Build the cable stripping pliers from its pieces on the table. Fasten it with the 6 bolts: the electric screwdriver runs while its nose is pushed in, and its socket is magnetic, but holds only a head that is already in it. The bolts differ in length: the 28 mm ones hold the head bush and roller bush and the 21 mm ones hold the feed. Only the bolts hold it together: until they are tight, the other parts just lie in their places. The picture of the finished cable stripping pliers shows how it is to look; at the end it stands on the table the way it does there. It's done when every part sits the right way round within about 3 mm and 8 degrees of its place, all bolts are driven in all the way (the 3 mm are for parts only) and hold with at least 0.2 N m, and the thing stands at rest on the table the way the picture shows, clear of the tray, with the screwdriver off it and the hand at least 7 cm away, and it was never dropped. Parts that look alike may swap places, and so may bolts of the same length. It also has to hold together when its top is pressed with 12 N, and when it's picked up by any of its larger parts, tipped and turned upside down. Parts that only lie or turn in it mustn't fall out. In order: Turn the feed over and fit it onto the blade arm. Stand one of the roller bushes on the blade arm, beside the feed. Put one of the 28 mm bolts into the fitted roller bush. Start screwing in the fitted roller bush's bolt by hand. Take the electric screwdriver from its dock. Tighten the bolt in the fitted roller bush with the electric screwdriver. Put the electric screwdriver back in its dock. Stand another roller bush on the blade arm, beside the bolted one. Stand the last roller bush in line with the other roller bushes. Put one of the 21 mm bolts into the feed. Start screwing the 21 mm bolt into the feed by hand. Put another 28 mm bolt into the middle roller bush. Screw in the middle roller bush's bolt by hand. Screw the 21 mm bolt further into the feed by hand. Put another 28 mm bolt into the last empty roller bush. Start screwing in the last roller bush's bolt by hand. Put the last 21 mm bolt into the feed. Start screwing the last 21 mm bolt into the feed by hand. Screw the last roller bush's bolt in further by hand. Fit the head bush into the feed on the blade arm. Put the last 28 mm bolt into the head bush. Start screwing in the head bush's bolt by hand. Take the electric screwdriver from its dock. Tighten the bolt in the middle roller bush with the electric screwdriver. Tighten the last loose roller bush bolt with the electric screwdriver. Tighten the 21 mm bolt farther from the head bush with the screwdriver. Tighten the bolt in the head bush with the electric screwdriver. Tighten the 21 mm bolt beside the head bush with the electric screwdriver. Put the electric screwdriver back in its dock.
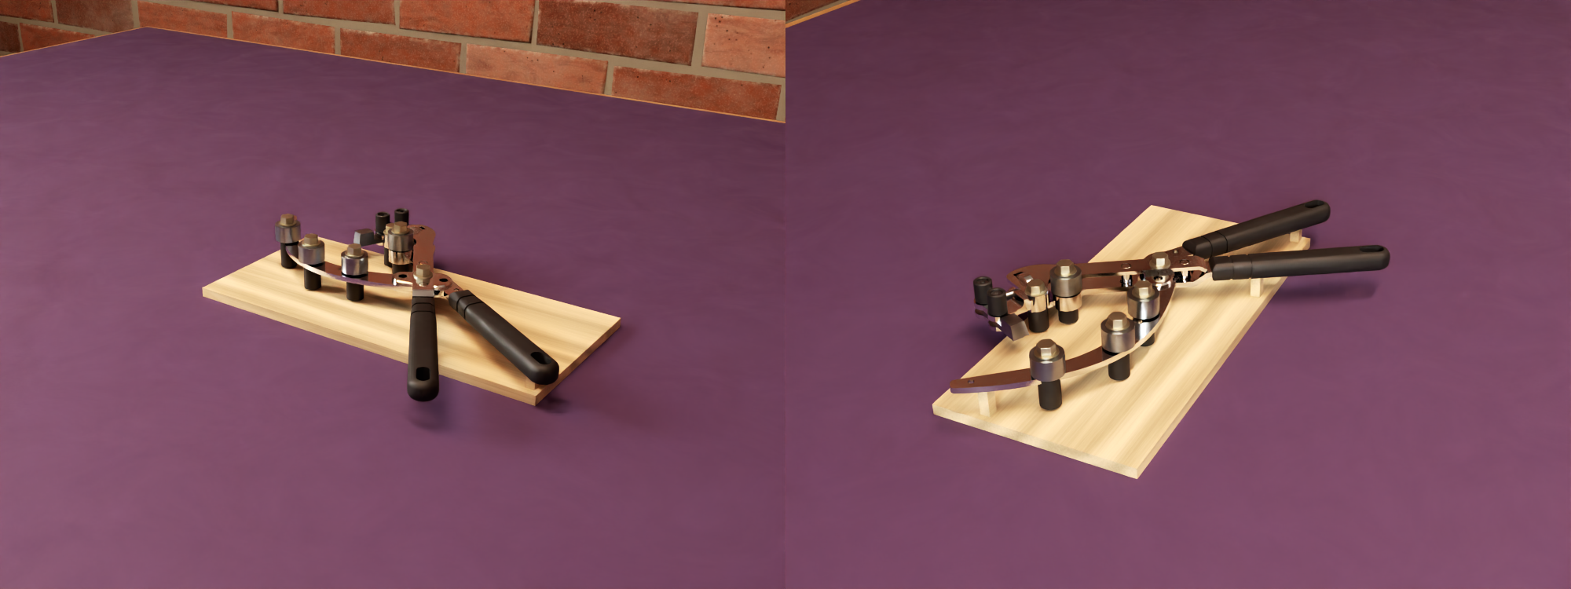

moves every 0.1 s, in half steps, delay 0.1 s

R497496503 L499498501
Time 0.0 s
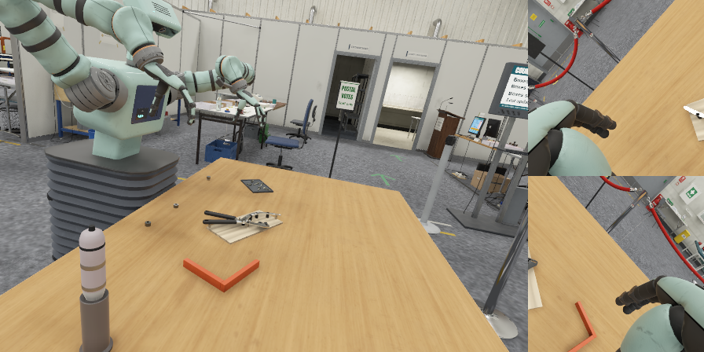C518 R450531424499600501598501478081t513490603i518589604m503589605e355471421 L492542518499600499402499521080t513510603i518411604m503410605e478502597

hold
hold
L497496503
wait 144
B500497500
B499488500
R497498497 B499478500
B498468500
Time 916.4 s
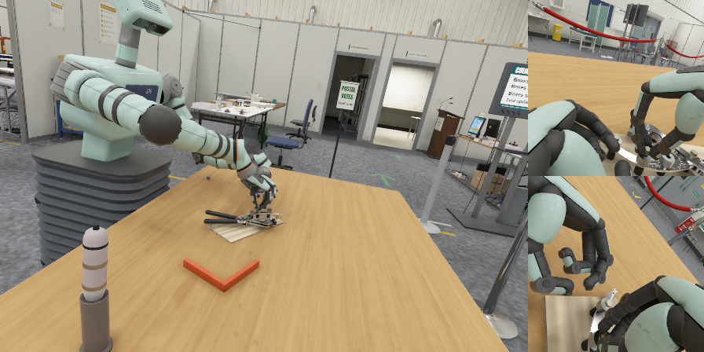C518 R510603480499600502599502489002t511533604i521547605m505548604e444536423 L511602492460549423411501546005t515473590i515448592m505464562e443589573

R500498500497546500500e517502538
R500498500500522500500
hold
hold
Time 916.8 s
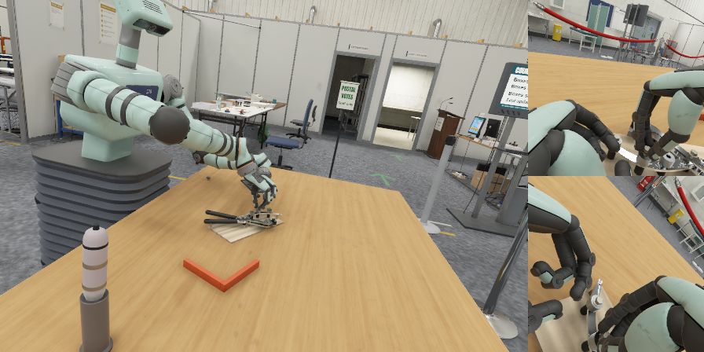C518 R510603480499600502592501462002t511533604i520546605m505547604e447537430 L511602492460549423411501546005t515473590i515448592m505464562e443589573

hold
hold
hold
R499498501
R497498503
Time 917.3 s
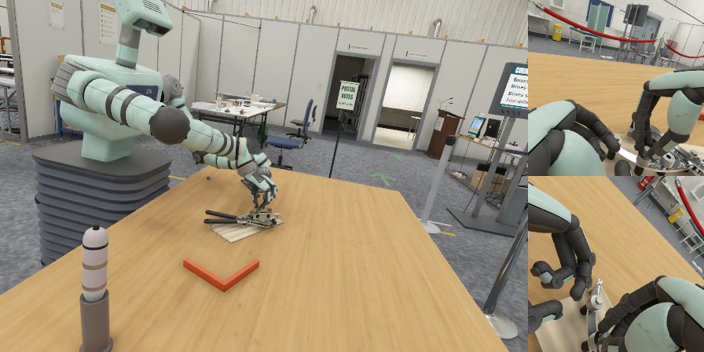C518 R510603480499600502592501462002t511533604i520546605m505547604e447537430 L511602492460549423411501546005t515473590i515448592m505464562e443589573

R496498504
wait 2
Rt502503499i499499500
Rt502499499i500502500m500502500
Rt502494500i500505500m500504501
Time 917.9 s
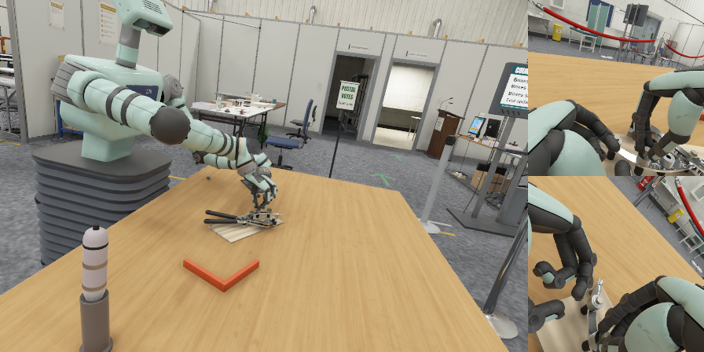C518 R509603480499600501592501462002t511533604i520547605m505548604e447537430 L511602492460549423411501546005t515473590i515448592m505464562e443589573

R497500503t501493500i500505500m500505501
Rt501494501i500505500m500504501
Rt500497500i500502500m500503500
R497494500t500499500
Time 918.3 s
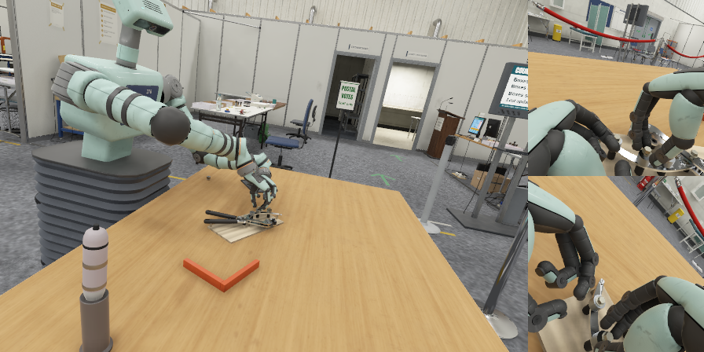C518 R509604481499600502592502462014t513526604i520552605m505553605e447537430 L511602492460549423411501546005t515473590i515448592m505464562e443589573

R497490500m501500500
R499486499m500499500
R499478499
R500478500
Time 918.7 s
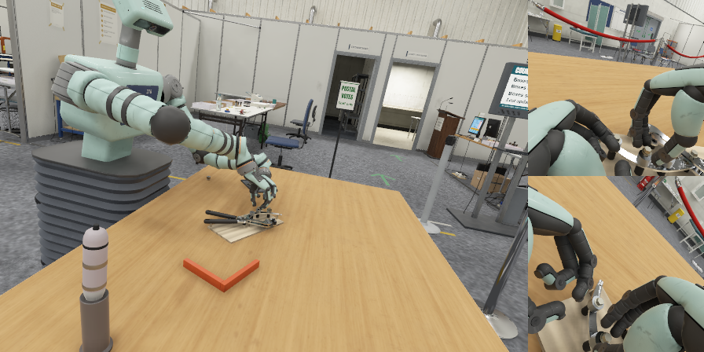C518 R509602481499600502592502462014t513526604i520552605m506553605e447536430 L511602492460549423411501546005t515473590i515448592m505464562e443589573

R500484500
hold
hold
R497496500
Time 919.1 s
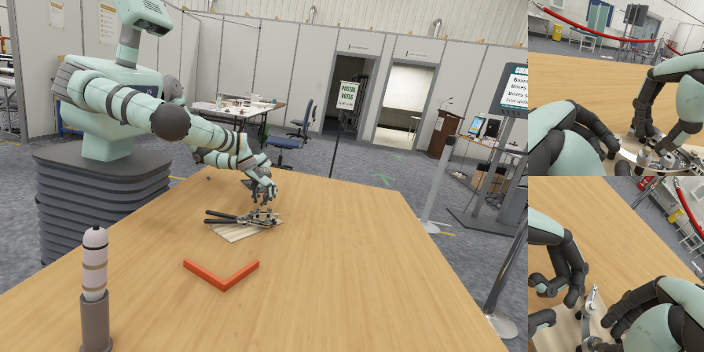C518 R510599481499600502592502462014t513526604i520552605m505553605e448535430 L511602492460549423411501546005t515473590i515448592m505464562e443589573

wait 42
Re497516503
R497496503e489548500
Re482574499
Re477584504
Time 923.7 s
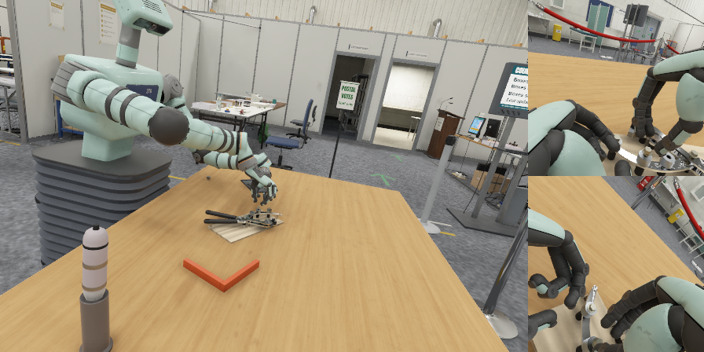C518 R510599481499600502592502462014t513526604i520552605m505553605e446539429 L511602492460549423411501546005t515473590i515448592m505464562e443589573

Re474584514
Re471582522
Re471580531
R497500497e474568533
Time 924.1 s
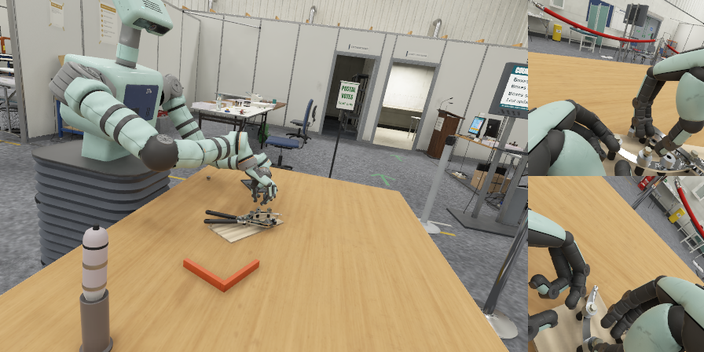C518 R510599481498600502592502462014t513526604i520552605m505553605e439561433 L511602492460549423411501546005t515473590i515448592m505464562e443589573

hold
hold
hold
hold
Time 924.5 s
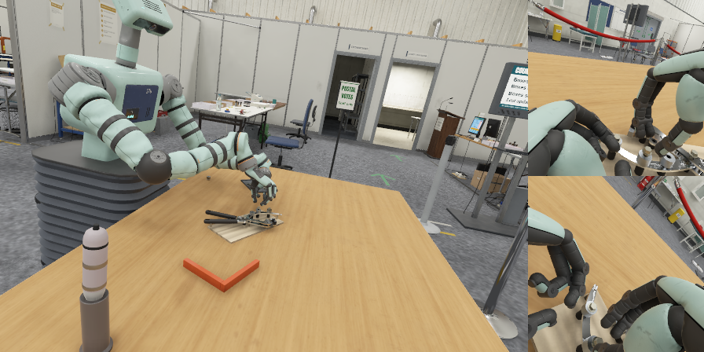C518 R510599481499600502592502462014t513526604i520552605m505553605e437566435 L511602492460549423411501546005t515473590i515448592m505464562e443589573

hold
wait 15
R497496497497500500500
hold
R497496497500498500500
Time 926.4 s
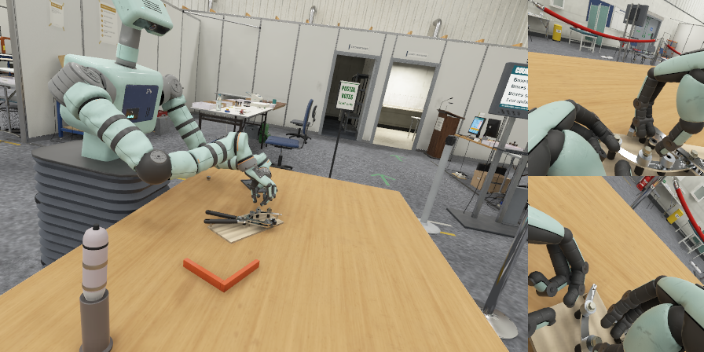C518 R509599480499600500592501462014t513526604i520552605m505553605e437566435 L511602492460549423411501546005t515473590i515448592m505464562e443589573

R497498497500484500500
R499498499500464500500
R499496499500438500500
R497496500500418500500
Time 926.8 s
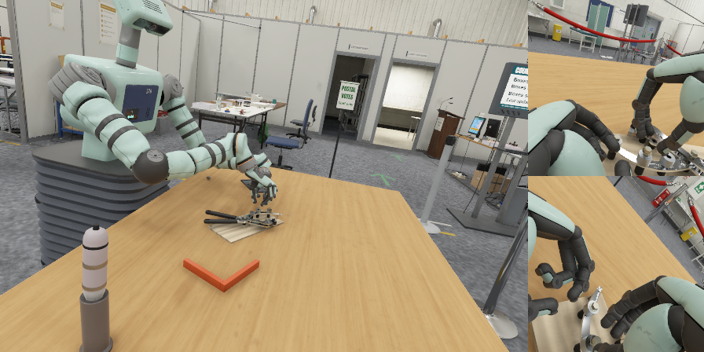C518 R510599480498600500598502481014t513526604i520552605m505553605e436565432 L511602493460549423411501546005t515473590i515448592m505464562e443589573

R497496500501410499500
R499496499503410500500
R499496499503410500500
R499494499503408500500
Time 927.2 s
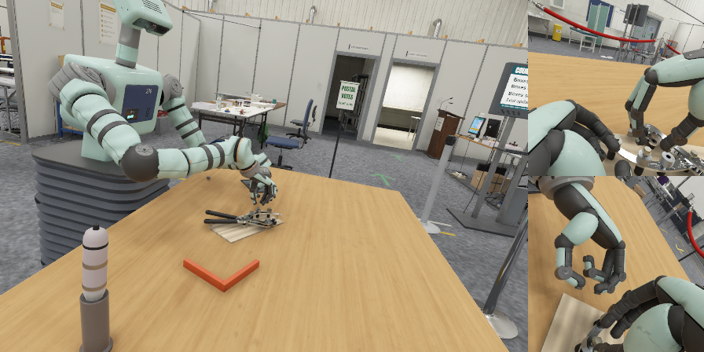C518 R510600480499600499584502554014t513526604i520552605m505553605e434559420 L511602492460549423411501546005t515473590i515448592m505464562e443589573

R500494500503408500500
R499496501500410500500
R499494501500410500500
R497496503501412501500
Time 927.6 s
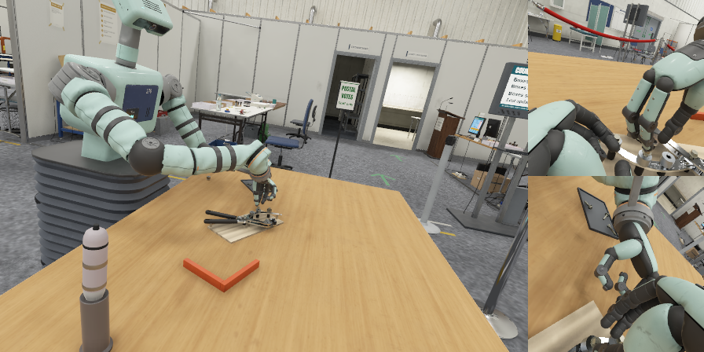C518 R511599481499600498538502593014t513526604i520552605m505553605e438556424 L511602492460549423411501546005t515473590i515448592m505464562e443589573

R497496503501426501500
R499496501500446500500
R497500500499470499500
R497504500
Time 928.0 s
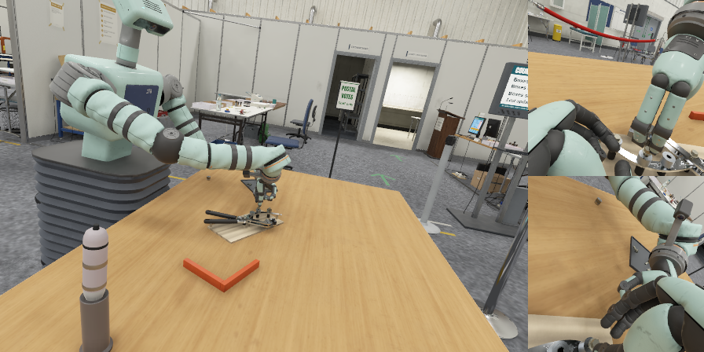C518 R511599481500600500489500599014t513526604i520552605m505553605e445551437 L512602492460549423411501546005t515473590i515448592m505464562e443589573

R497508500
R496512499
R496510499
R497506500
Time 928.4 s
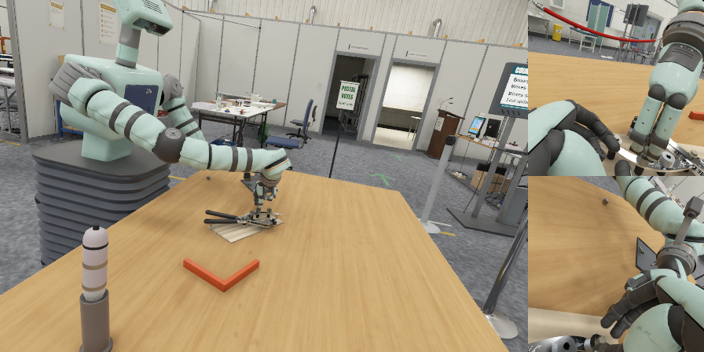C518 R511603481500600499487501599014t513526604i520552605m505553605e446552440 L511602492460549423411501546005t515473590i515448592m505464562e443589573

hold
hold
Rt500501500i500498500m500498500
Rt500504500i500496500m500496500
Ri500496500m500495500
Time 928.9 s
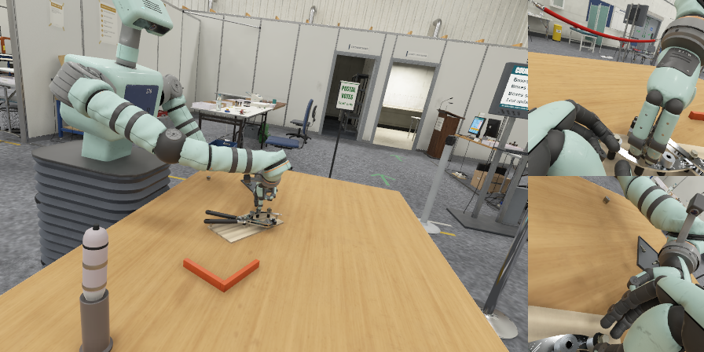C518 R511603481500600499487501599012t513527604i520551605m505551605e446552440 L511602492460549423411501546005t515473590i515448592m505464562e443589573

Rt500504500i500496500m500496500
Rt500501500i499500500m500499500
Rt500503499i499499499m500500499
hold
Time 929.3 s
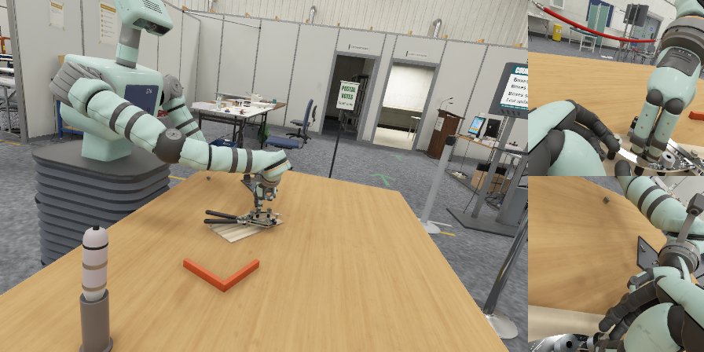C518 R511603481500600499488501599005t513530604i519547604m505548604e446552440 L511602492460549423411501546005t515473590i515448592m505464562e443589573

Rt500504499i500498500m500498500
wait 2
R496496502500502500500
R496496502500518500500
R497498500500538500500t501504499
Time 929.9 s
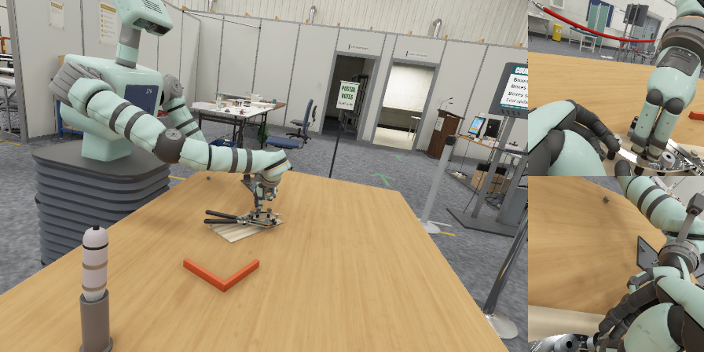C518 R511603481500600499490501600004t512530604i520547605m505546605e445553438 L511602492460549423411501546005t515473590i515448592m505464562e443589573

R496498499500560500500
R496498499500580500500i500499499
R494498500501588499500m500499499
R494498500501590499500
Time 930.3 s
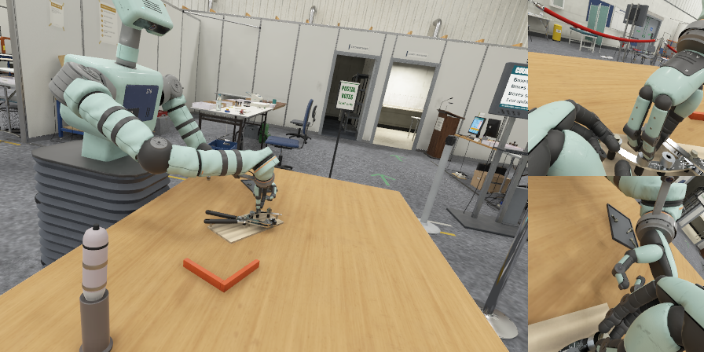C518 R511603481499600498532502595003t512531604i520546605m505546605e439556427 L511602492460549423411501546005t515473590i515448592m505464562e443589573

R496498502501590499500i500499500e478510474
R496498502501590499500
R496498502500590500500
R497500503500590500500
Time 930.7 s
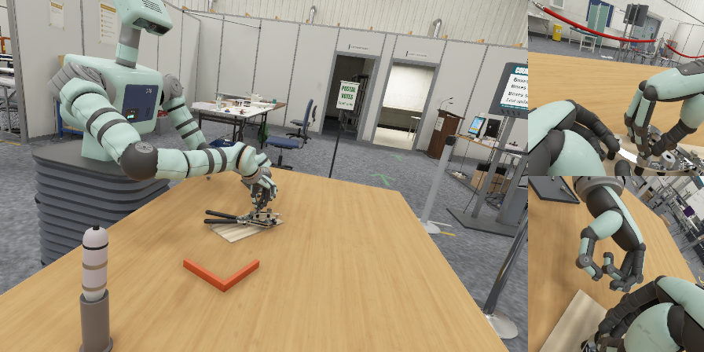C518 R510603480499600500589501545002t512532604i520546605m505547605e434560421 L511602492460549423411501546005t515473590i515448592m505464562e443589573

R499500501500592500500
R499500501499590499500
R499498501497574500500
R499498501497554500500
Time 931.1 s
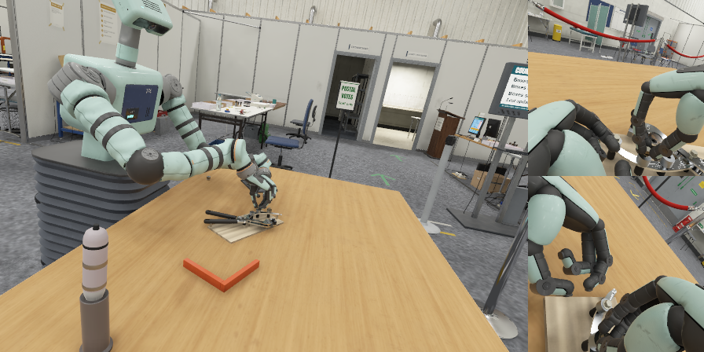C518 R510603480499600501598501480002t513532604i520546605m505547605e436565431 L511602492460549423411501546005t515473590i515448592m505464562e443589573

R497498500497530500500
hold
R497498500
hold
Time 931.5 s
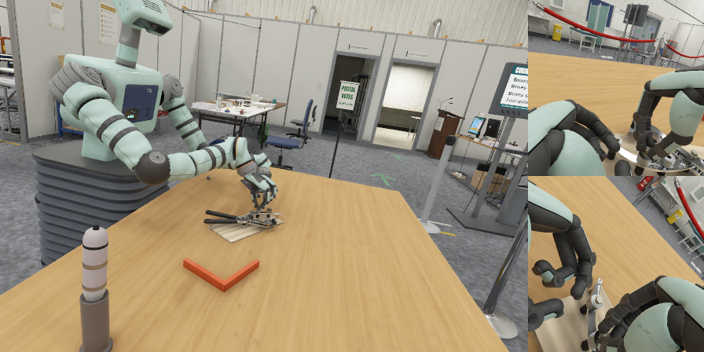C518 R509603480499600501592501462002t513532604i520546605m505547605e436566435 L511602492460549423411501546005t515473590i515448592m505464562e443589573

hold
hold
Rt500499500i500502500m500501500
Rt500496500i500504500m500503500
Rt500494501i500506501m500505501
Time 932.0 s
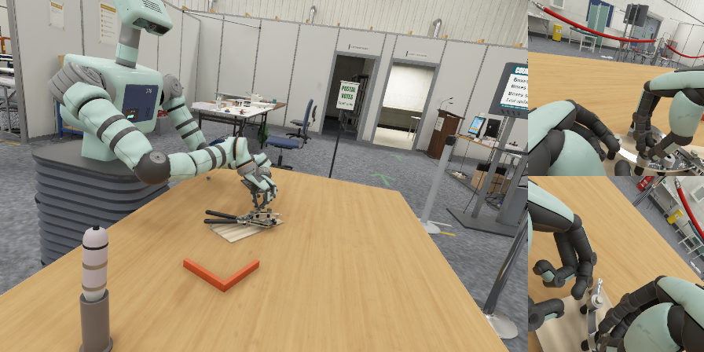C518 R509603480499600500592501462004t513531604i520548605m505548605e436566435 L511602492460549423411501546005t515473590i515448592m505464562e443589573

hold
Rm500503500
R497496500500496500500i500501500m500501500
R497496500500478500500
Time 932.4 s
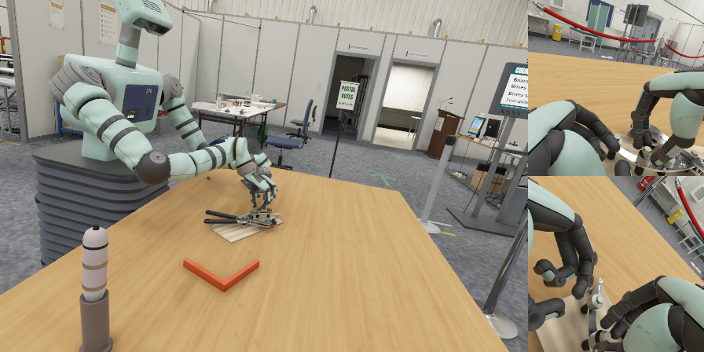C518 R509603480499600500593501463013t513527605i520552606m505552605e436566435 L511602492460549423411501546005t515473590i515448592m505464562e443589573

R497496500500456500500
R497496497500432500500
R497496497501416501500
R499496499503410500500
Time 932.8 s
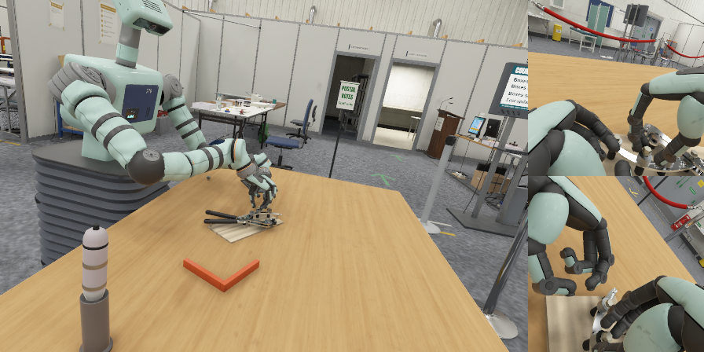C518 R510603480498600499599502510013t513526605i520552605m505552605e434562425 L511602492460549423411501546005t515473590i515448592m505464562e443589573

R500496497503410500500
R500496497501410499500
R500496497501408499500
R501496499501408501500
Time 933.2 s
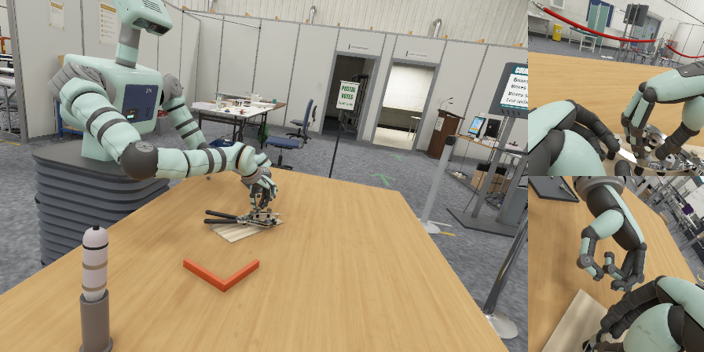C518 R510603480499600498570501572013t513526605i520552605m505552605e435557420 L511602492460549423411501546005t515473590i515448592m505464562e443589573

R500496500501410501500
R499496501501410501500
R500494503501414499500
R497496503501432499500
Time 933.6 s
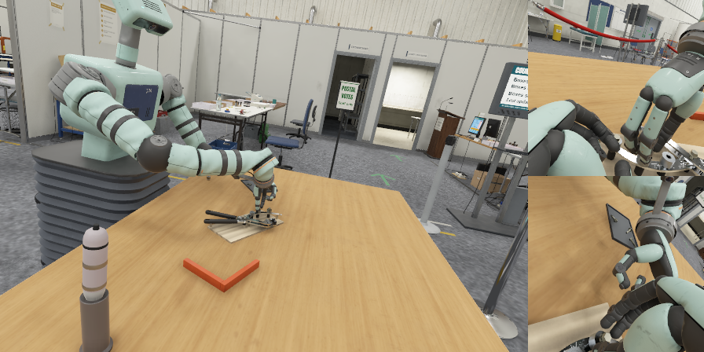C518 R511603481500600500509500600013t513526605i520552605m505552605e443554432 L511602492460549423411501546005t515473590i515448592m505464562e443589573

R496496502500454500500
R497496500499478501500
hold
hold
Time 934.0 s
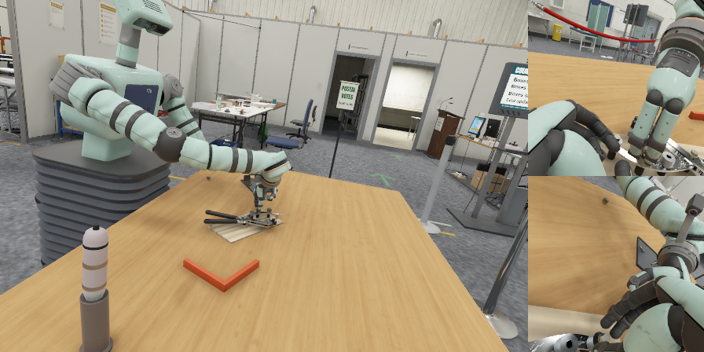C518 R511603481500600500487500599013t513526605i520552605m505552605e446551440 L511602492460549423411501546005t515473590i515448592m505464562e443589573

Rt500505500i500496500m500496500
Rt500504499i500498499m500498499
Rt500505499i500497499m500497499
Rt500505499i500498499m500498499
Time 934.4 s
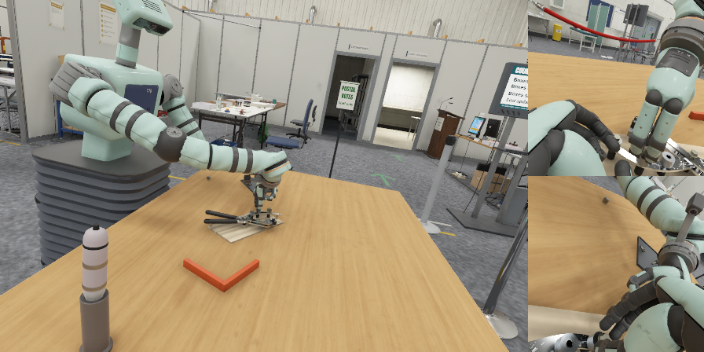C518 R511603481500600500488500599007t513530604i520549605m505550605e446551440 L511602492460549423411501546005t515473590i515448592m505464562e443589573

Rt500504499
hold
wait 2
R496496502500506500500
R496496502500522500500
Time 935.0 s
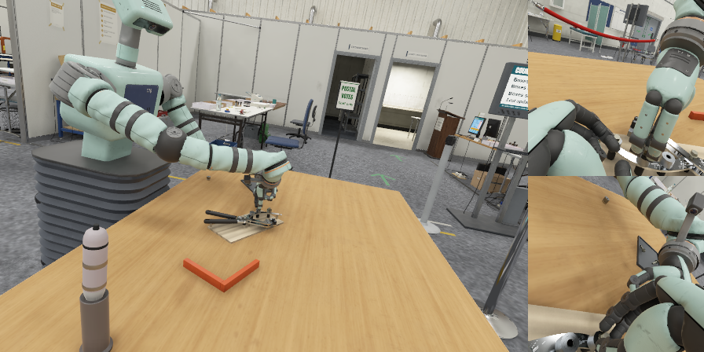C518 R511603481500600500488500599005t513531604i520548604m505548604e446551439 L511602492460549423411501546005t515473590i515448592m505464562e443589573

R496496502499544499500
R496496499499568499500
R497496500500492500500
hold
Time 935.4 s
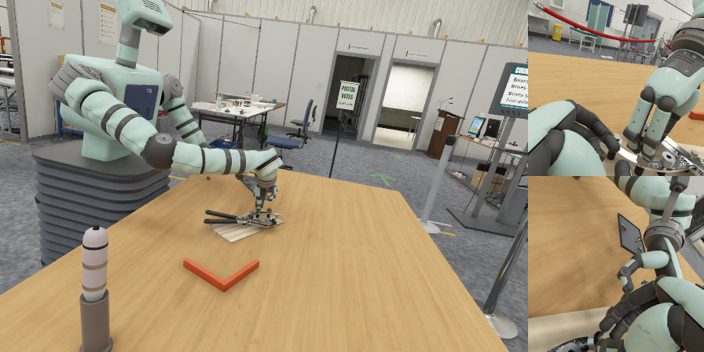C518 R511603480499600498519502598004t512532604i520548604m505548604e443553433 L511602492460549423411501546005t515473590i515448592m505464562e443589573

Rt501501500
R497496503
hold
Rt500503499
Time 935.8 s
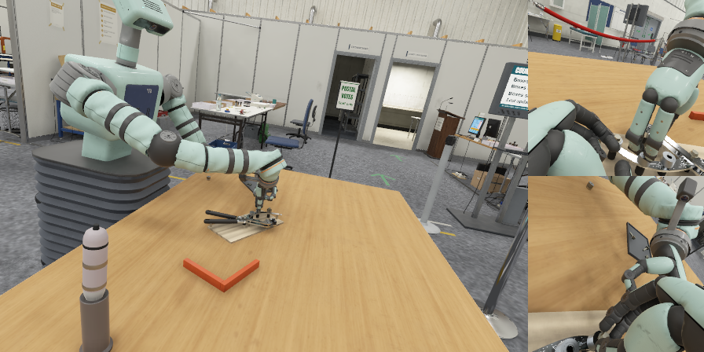C518 R511603481499600498502502600005t513531604i520548604m505548604e444553435 L512602492460549423411501546005t515473590i515448592m505464562e443589573

R496496502500496500500t500502499
R497496500500490500500t500499500i500501501m500501501
R497496500501484499500t500496501i500503501m500503501
R494494500501480499500t500495501i500504501m500504501
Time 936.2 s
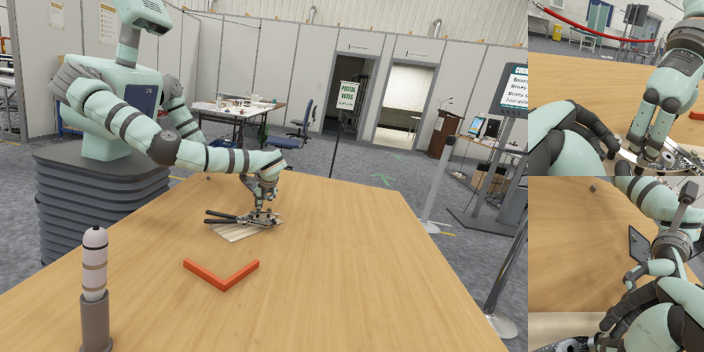C518 R511603481500600499497501600005t513531604i520549605m505549605e445552437 L511602492460549423411501546005t515473590i515448592m505464562e443589573

R494496500500482500500m500503500
hold
hold
hold
